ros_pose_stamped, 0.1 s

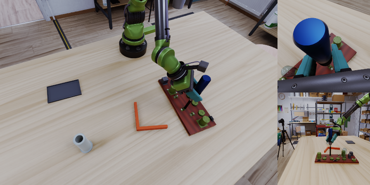R 494 -2 148, 55 53 -65, 70 -72 0, 37. Camera 622 -380 588, -45 34 -83, 52 85 7
pose: {position: {x: 0.4943, y: -0.0024, z: 0.1476}, orientation: {x: -0.842, y: -0.340, z: -0.389, w: 0.159}}
gripper: {position: 0.0366}

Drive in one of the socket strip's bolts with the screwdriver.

pose: {position: {x: 0.4950, y: -0.0031, z: 0.1462}, orientation: {x: -0.842, y: -0.340, z: -0.389, w: 0.160}}
gripper: {position: 0.0006}
